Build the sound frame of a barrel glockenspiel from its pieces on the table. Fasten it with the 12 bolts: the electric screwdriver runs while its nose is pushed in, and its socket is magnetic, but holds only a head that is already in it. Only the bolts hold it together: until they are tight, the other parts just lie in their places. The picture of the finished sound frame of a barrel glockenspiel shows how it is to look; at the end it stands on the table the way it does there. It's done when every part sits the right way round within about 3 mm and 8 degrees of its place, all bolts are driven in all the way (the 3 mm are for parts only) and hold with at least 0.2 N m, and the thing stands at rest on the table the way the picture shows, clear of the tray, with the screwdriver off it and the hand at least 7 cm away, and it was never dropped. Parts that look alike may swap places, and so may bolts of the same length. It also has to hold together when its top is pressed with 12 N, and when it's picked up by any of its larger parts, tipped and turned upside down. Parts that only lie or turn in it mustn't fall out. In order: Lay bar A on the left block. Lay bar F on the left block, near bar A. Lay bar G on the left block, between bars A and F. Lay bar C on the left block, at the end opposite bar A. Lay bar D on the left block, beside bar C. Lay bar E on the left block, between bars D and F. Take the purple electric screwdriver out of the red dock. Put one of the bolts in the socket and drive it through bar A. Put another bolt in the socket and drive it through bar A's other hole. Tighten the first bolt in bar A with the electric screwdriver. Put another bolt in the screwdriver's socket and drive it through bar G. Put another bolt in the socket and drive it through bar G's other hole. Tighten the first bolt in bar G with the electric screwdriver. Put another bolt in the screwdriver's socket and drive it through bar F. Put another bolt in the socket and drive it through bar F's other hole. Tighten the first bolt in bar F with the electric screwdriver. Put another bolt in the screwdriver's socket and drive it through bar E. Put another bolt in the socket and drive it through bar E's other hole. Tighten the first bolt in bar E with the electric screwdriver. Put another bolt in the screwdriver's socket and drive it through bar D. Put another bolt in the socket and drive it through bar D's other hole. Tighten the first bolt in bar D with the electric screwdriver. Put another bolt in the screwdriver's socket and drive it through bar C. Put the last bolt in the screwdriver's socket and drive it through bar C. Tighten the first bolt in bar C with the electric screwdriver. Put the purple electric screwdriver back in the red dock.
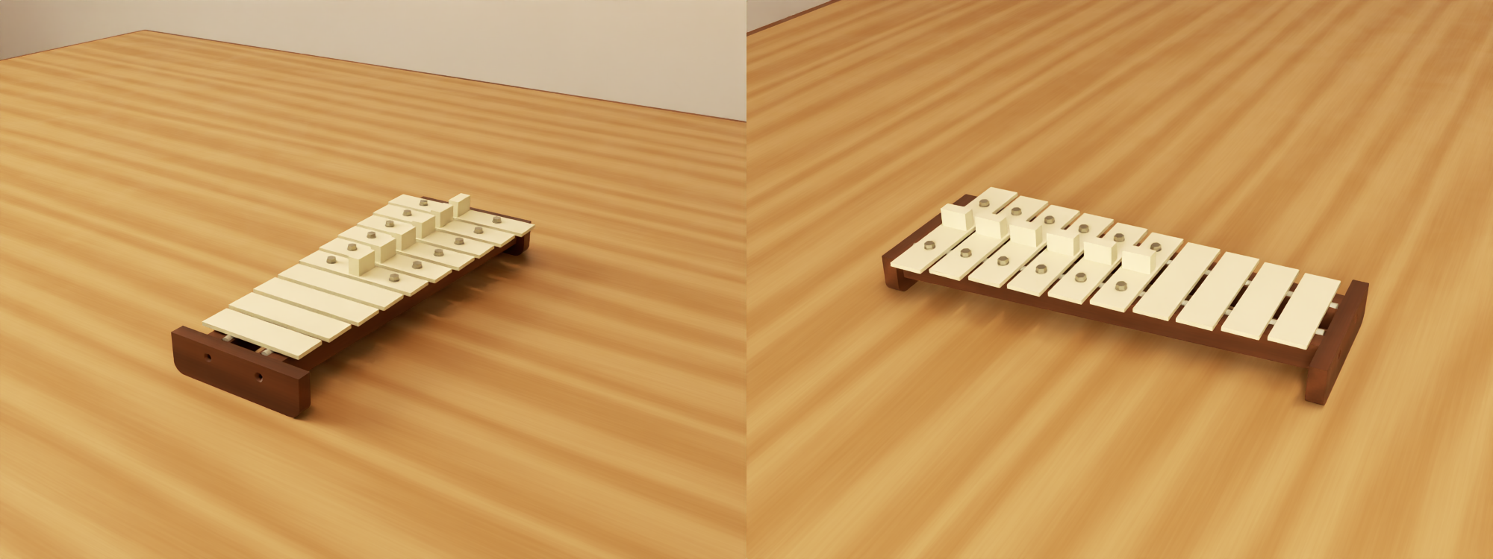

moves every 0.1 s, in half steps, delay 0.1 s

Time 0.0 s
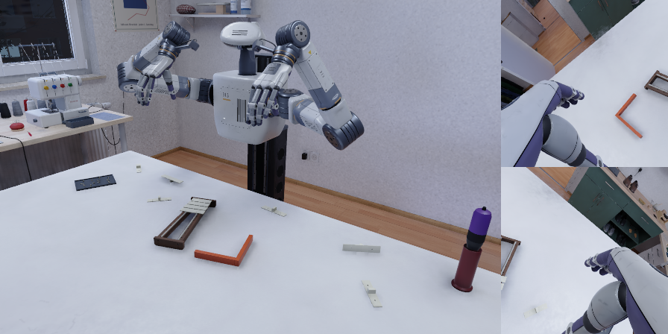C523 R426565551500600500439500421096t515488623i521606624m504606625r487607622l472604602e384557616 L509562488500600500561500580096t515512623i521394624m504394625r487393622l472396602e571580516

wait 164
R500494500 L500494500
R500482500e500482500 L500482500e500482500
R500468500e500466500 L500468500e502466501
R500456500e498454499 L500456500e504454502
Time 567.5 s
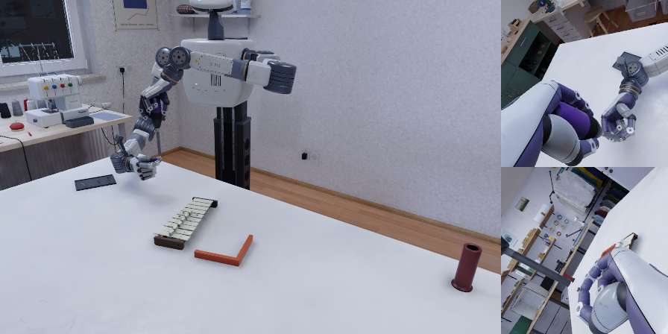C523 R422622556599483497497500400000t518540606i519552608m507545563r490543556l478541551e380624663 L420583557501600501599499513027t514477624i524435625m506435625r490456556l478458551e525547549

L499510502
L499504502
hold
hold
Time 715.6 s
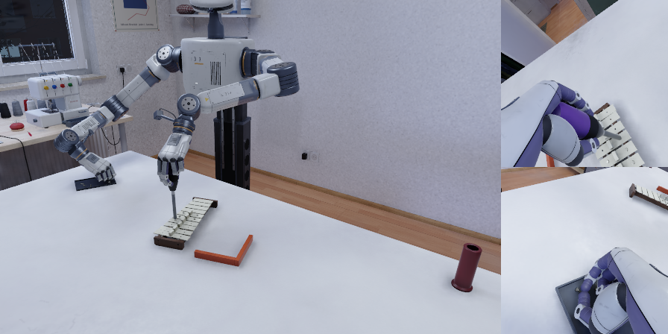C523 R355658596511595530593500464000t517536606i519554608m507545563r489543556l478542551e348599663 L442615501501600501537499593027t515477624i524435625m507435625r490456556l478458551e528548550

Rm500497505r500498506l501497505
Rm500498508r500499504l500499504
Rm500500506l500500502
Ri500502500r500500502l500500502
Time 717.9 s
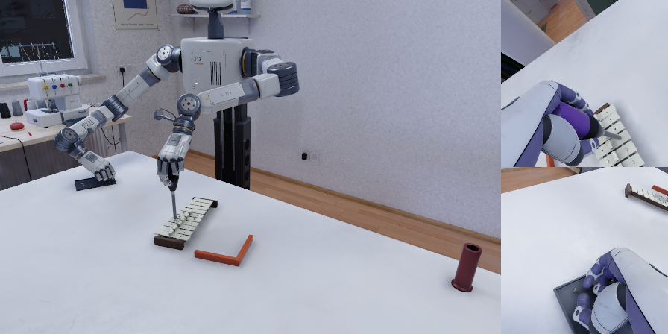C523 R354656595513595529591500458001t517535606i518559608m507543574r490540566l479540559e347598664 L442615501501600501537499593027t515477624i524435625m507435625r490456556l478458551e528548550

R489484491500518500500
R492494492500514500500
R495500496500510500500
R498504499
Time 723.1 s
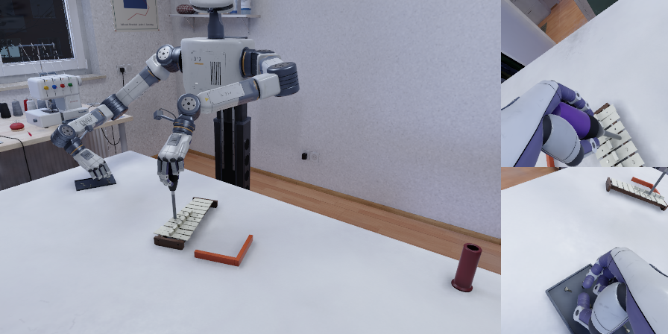C523 R353654594517595527585500448001t517535606i518559608m507543574r490540566l479540559e346598667 L442615501501600501537499593027t515477624i524435625m507435625r490456556l478458551e528548550

R509506515500496500500
R507510514500496500500
R506514511
R504514506500498500500
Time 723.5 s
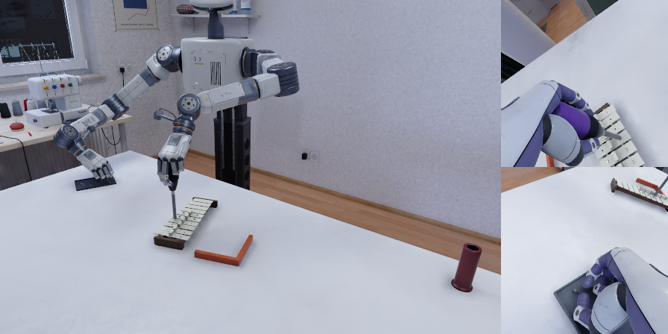C523 R355656597516595528587500450001t517535606i518559608m507543574r490540566l479540559e347599669 L442615501501600501537499593027t515477624i524435625m507435625r490456556l478458551e528548550

R503510503
R501508503
R501506503
hold
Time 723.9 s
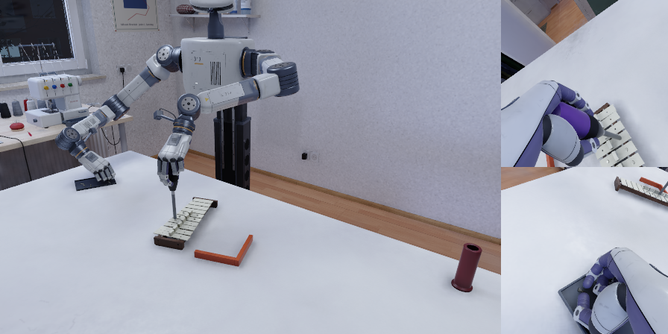C523 R355658597516595528587500450001t517535606i518559608m507543574r490540566l479540559e347600669 L442615501501600501537499593027t515477624i524435625m507435625r490456556l478458551e528548550

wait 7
Rt501500500
R500502500t501500501
hold
R500502500
Rt500499501
hold
Rt499503501i500496501
Rt499503500
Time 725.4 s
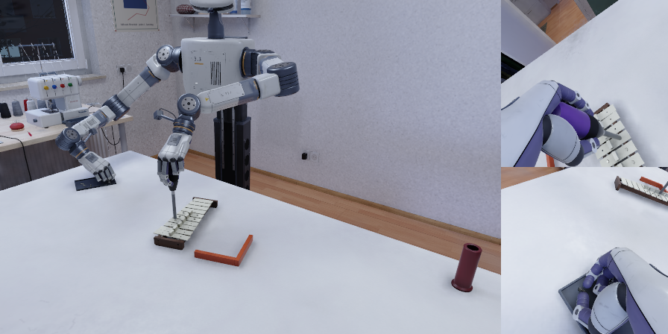C523 R355659597516595528587500450000t518536606i518558608m507543574r490540566l479540559e347600669 L442615501501600501537499593027t515477624i524435625m507435625r490456556l478458551e528548550

Ri500495500
Rt500503500i501495500
Rt500503500
hold
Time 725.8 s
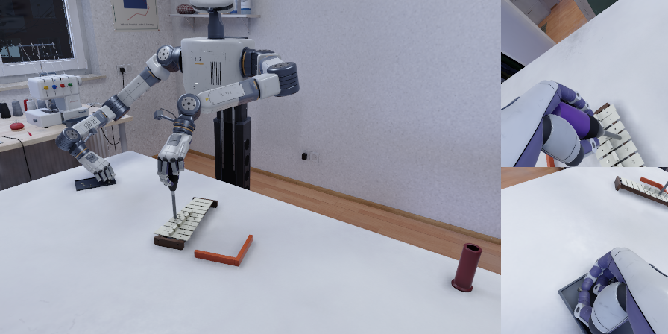C523 R355659597516595528587500450000t518540606i519553608m507543574r490540566l479540559e347600669 L442615501501600501537499593027t515477624i524435625m507435625r490456556l478458551e528548550

Rt500500499i500499499
Rt500501498i500498498m500500498r500500498l500500499e509510500
Rm500500497r500500497l500500498
Rt500502499i500497499m500500497
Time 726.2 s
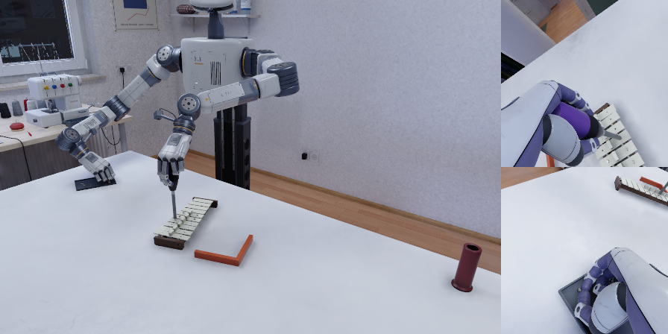C523 R355659597516595528587500450000t518539606i519552607m507543572r490540564l479540558e348601669 L442615501501600501537499593027t515477624i524435625m507435625r490456556l478458551e528548550

Rm500500497r500500497l500500498
Rr500501498l500500498
R500498500m500500498r500501498
R500496500
R500494500
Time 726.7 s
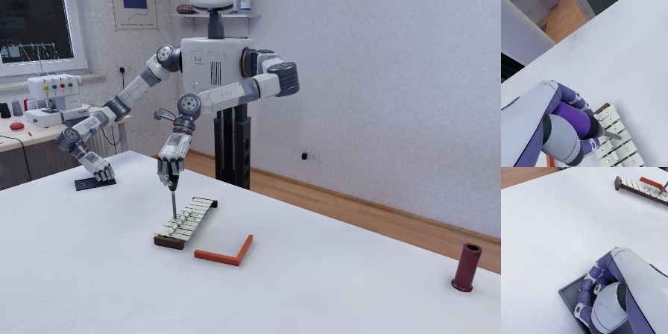C523 R355658597516595528587500450000t518539606i519552608m507543569r490541561l478540556e348601669 L442615501501600501537499593027t515477624i524435625m507435625r490456556l478458551e528548550

R499494502
Lt502465487
hold
hold
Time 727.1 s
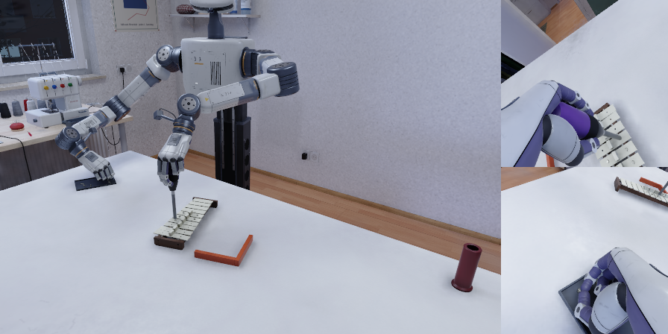C523 R355658597516595528587500450000t518539606i519552608m507543569r490541561l478540556e348600669 L442615501501600501537499593027t515477624i524435625m507435625r490456556l478458551e528548550

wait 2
Lt503465487
Rt501504498i501497498r500500499l501501499
Rt501506497i501495497m500501498r500501498l501501498
Rm500500497r500501497
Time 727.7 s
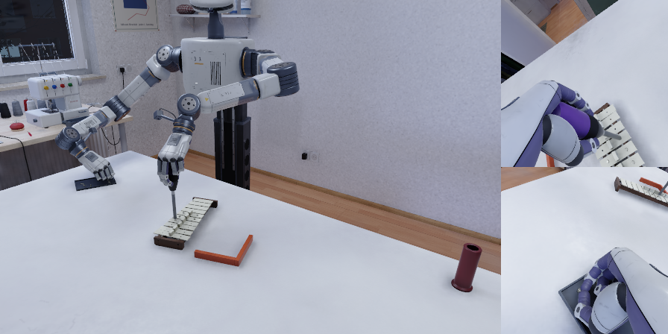C523 R355658597516595528587500450000t518539606i519552608m507544568r490541560l479540555e348600669 L442615501501600501537499593027t515477624i524435625m507435625r490456556l478458551e528548550

Rl500500498
Rm500500497r500501497l500500498
hold
Rm500501498r500501498l500501498
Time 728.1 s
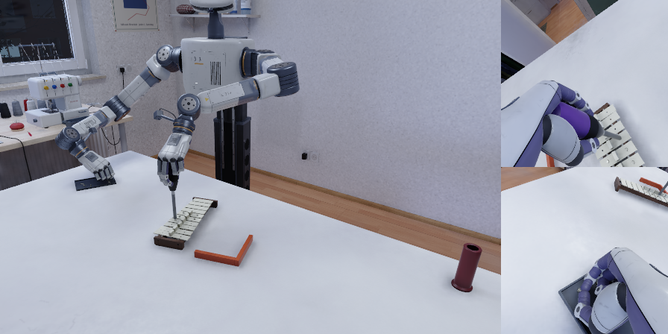C523 R355658597516595528587500450000t518539606i519552608m507544564r490542557l479541552e348600669 L442615501501600501537499593027t515477624i524435625m507435625r490456556l478458551e528548550

Rm500501498
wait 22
R502490501t501510495i502491494m500500501l500500501 L499494502
R504474502t502516490i503486489r500500501 L498486504500502500500
R510454507503502499500t503519488i504483487 L498478510500506500500
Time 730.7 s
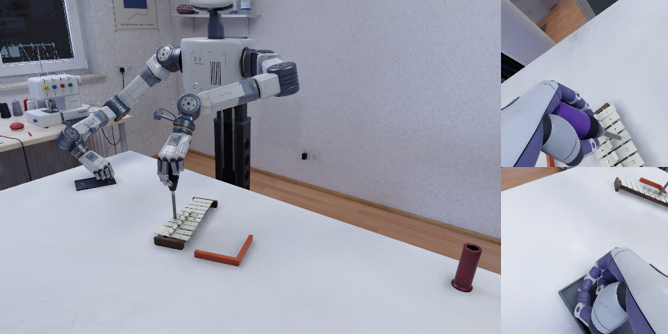C523 R355656597516595528587500451000t518539606i519552608m507545563r490543556l478542551e347600669 L442614501501600501538499593027t515477624i524435625m507435625r490456556l478458551e528547550

R521438516509508495500r500500499 L495472515500512500500
R533428523513512490500l500500499 L493468521500516500500
R545424531519516487500m500500499 L488466527500518500500
R556424536522520485500 L485466535500520500500
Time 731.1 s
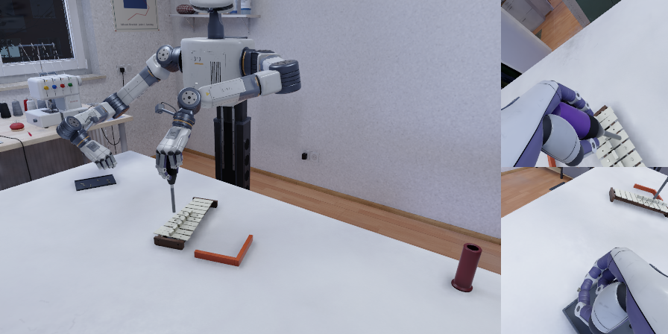C523 R361643601522592533584500445000t518540606i519552608m507545563r490543556l478542551e345597676 L440609504501600501546499589027t515477624i524435625m507435625r490456556l478458551e530545550

R563428536523522482500 L486466537500522500500
R564436533522522479500 L488464538500522500500
R567440527522524479500r500501500 L487464540500522500500
R567448521523524477500 L485466544500522500500e505480502
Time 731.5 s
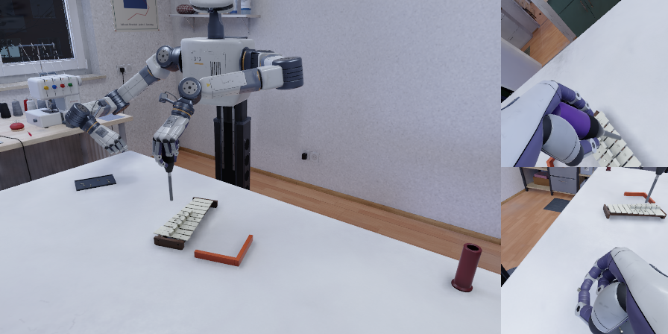C523 R375627609539582543574500432000t518540606i519552608m507545563r490543556l478542551e344595684 L437602512502600500560499580027t515477624i524435625m507435625r490456556l478458551e532542551

R568454510521522477500e504500521 L484468546500522500500
R565460502519522476500 L483468545500520500500
R562466494519524476500 L483466545502520501500
R558474486518524473500 L483470549502522501500
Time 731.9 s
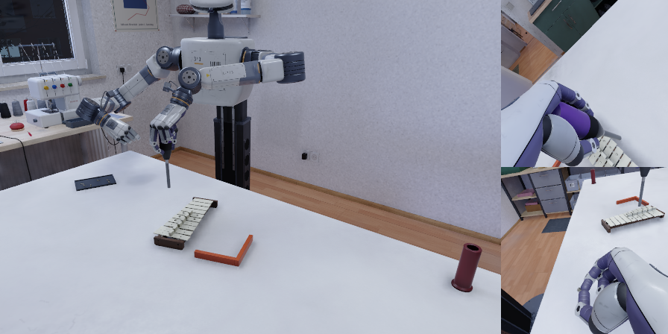C523 R390617611559566546561500421000t518540606i519552608m507545563r490543556l478542551e345596688 L433595522502600499572499570027t515477624i524435625m507435625r490456556l478458551e533538551

R549478478516522474500 L485468548500522500500
R545484467514524473500 L483468549500522500500
R542490459514524473500 L481468548500520500500
R538496453515524471500 L479472548500520500500
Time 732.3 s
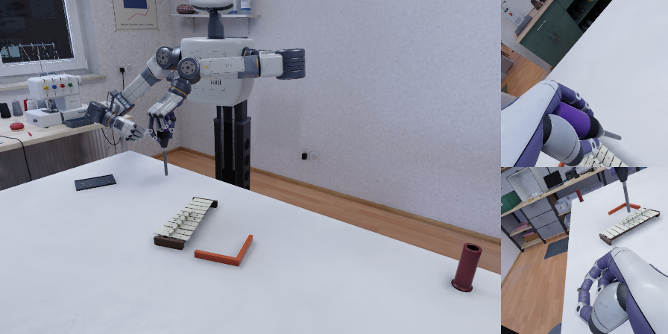C523 R402612605578548541546500411000t518540606i519552608m507545563r490543556l478542551e350602687 L430589532501600499582499557027t515477624i524435625m507435625r490456556l478458551e532535551

R533500445512524473500 L480474546502520501500
R530504437510524472500 L483474545502522501500
R525510428508524471500 L483474545500522500500
R522516420508524471500 L483476543500522500500
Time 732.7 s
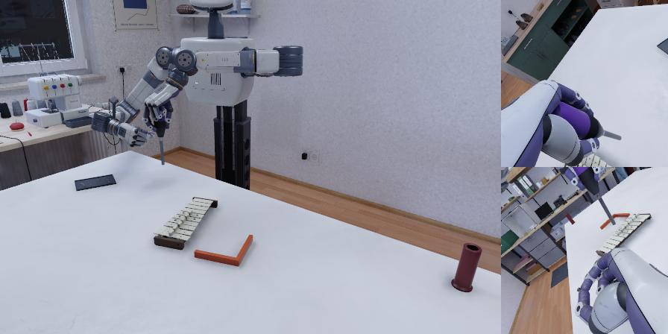C523 R409611592592526529530500405000t518540606i519552608m507545563r490543556l478542551e358611681 L426583542501600499590499543027t515477624i524435625m507435625r490456556l478458551e530533551

R521520417506524472500 L484478541500522500500
R521522413504524471500 L486480537500520500500m498514494e488488501
R521528411504524471500 L486482537502520501500
R522528420503522473500 L488486532502520501500m499514494
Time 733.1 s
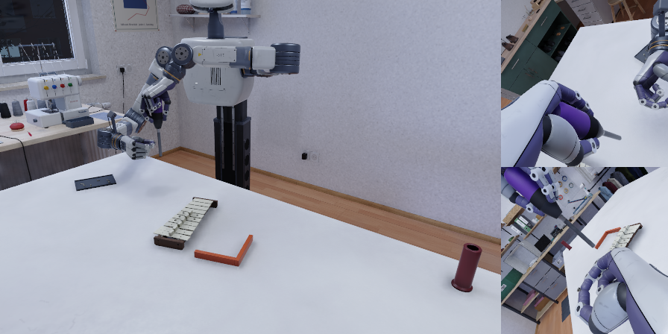C523 R414615573599504514514500401000t518540606i519552608m507545563r490543556l478542551e370620670 L422579551501600499596499529027t515477624i524435625m506435625r490456556l478458551e527531551

R521526433502520477500 L491488525500518500500
R519526452500518480500 L496494518500514500500
R521520468500514485500 L497496512500512500500
R520516480500510489500 L499496508500510500500
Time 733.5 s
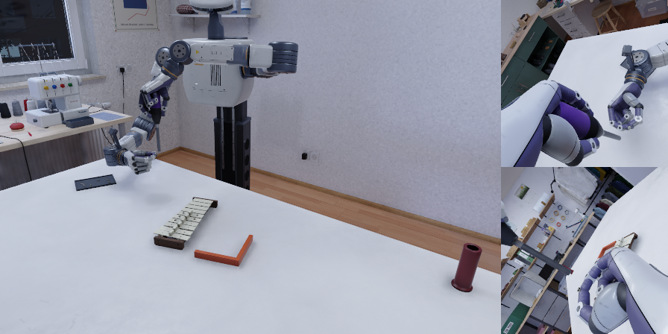C523 R419620559599487500500500400000t518540606i519552608m507545563r490543556l478542551e382624664 L420578555501600499599499517027t515477624i524435625m506435625r490456556l478458551e526532551

R516510489501506494500 L498496504500506500500
R513508495 L498498504
R510504498
R504502500 L501500503
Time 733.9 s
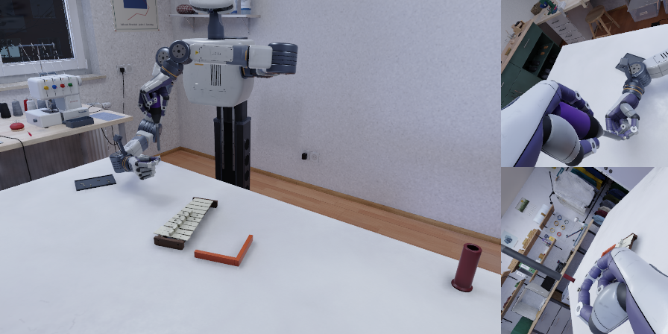C523 R422622557598483497497500400000t518540606i519552608m507545563r490543556l478542551e386626663 L420577556501600499599499513027t515477624i524435625m506435625r490456556l478458551e526532551

hold
hold
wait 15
Lt502465487
hold
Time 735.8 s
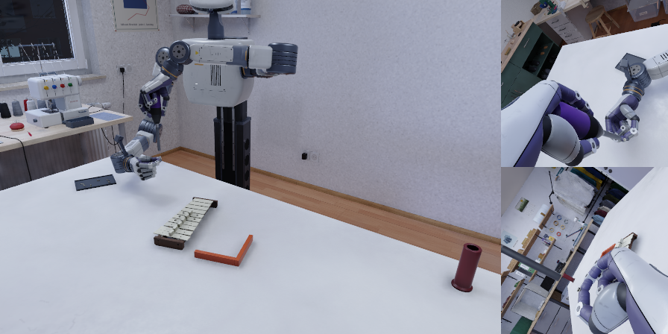C523 R422622557598483497497500400000t518540606i519552608m507545563r490543556l478542551e386626663 L420578556501600499599499513027t515477624i524435625m506435625r490456556l478458551e526532551

hold
hold
hold
hold
hold
Rt502518487
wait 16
Li498516494
hold
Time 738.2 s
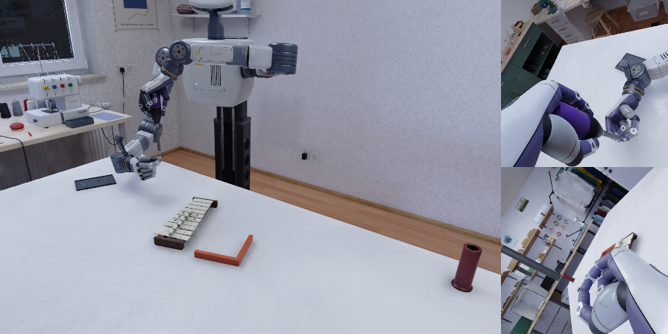C523 R422622557598483497497500400000t518540606i519552608m507545563r490543556l478542551e386626663 L420578556501600499599499513027t515477624i524435625m506435625r490456556l478458551e526532551

hold
Li497515495
hold
hold
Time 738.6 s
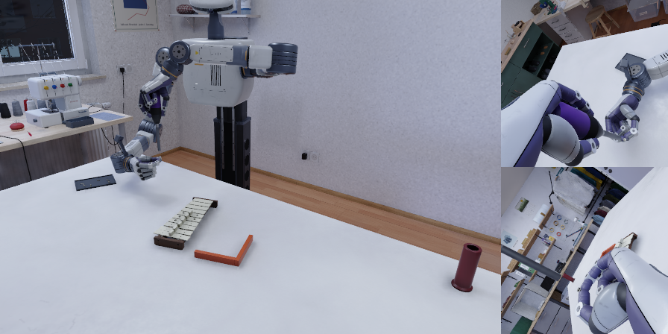C523 R422622557598483497497500400000t518540606i519552608m507545563r490543556l478542551e386626663 L420578556501600499599499513027t514477624i524435625m506435625r490456556l478458551e526532551

hold
hold
L499504502
L500512504t503465487
L500518504
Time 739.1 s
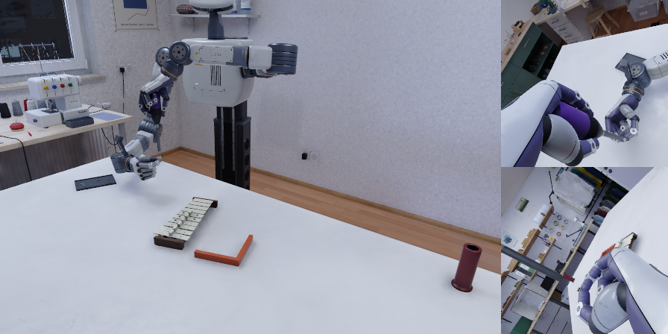C523 R422622557598483497497500400000t518540606i519552608m507545563r490543556l478542551e386626663 L420579557501600499599499513027t515477624i524435625m506435625r490456556l478458551e526533551

L501522503
L502520501e501504498
Re498494499 L500516500
R502498501 L500510500
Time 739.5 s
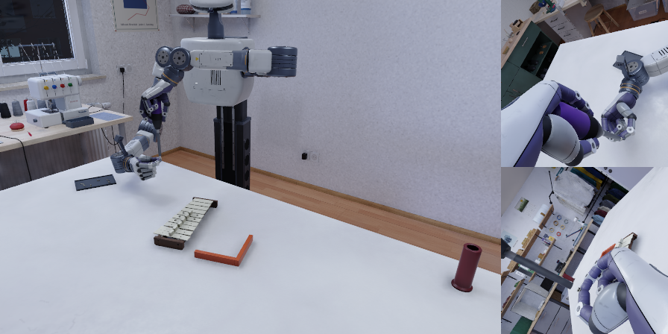C523 R422622557598483497497500400000t518540606i519552608m507545563r490543556l478542551e386624663 L420583557501600499599499513027t515477624i524435625m506435625r490456556l478458551e526534550

L499506502
R500498500 L499498502
hold
hold
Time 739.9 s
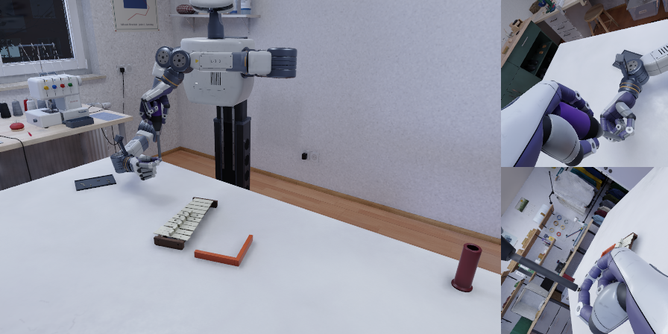C523 R422622557598483497497500400000t518540606i519552608m507545563r490543556l478542551e385625663 L420585557501600499599499513027t515477624i524435625m506435625r490456556l478458551e526535550

hold
hold
L500498500
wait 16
L501498498
hold
hold
L502500501
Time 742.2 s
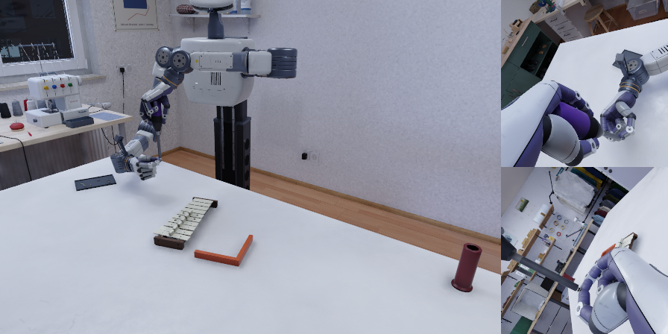C523 R422622557598483497497500400000t518540606i519552608m507545563r490543556l478542551e385625663 L420585557501600499599499513027t515477624i524435625m506435625r490456556l478458551e526535550

hold
L499500502
L499500502
hold
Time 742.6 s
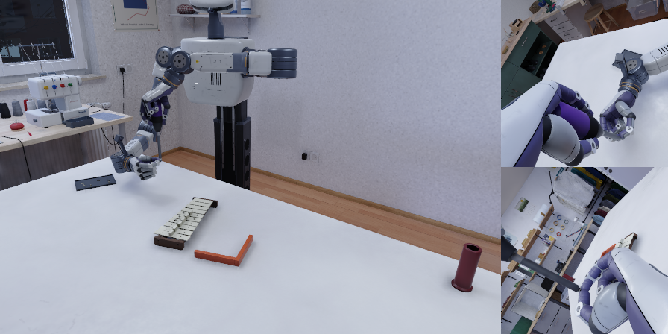C523 R422622557598483497497501400000t518540606i519552608m507545563r490543556l478542551e385625663 L420585557501600499599499513027t515477624i524435625m506435625r490456556l478458551e526536550

L500500500
L500498500
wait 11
Li497516494
hold
hold
Lm500513495
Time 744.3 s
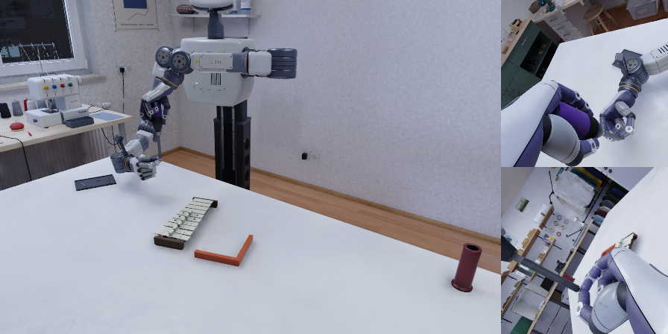C523 R422622557598483497497500400000t518540606i519552608m507545563r490543556l478542551e385625663 L420585557501600499599499513027t515477624i523435625m506435625r490456556l478458551e526536550

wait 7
L501500498
hold
L503498499
L502498501
L500498504
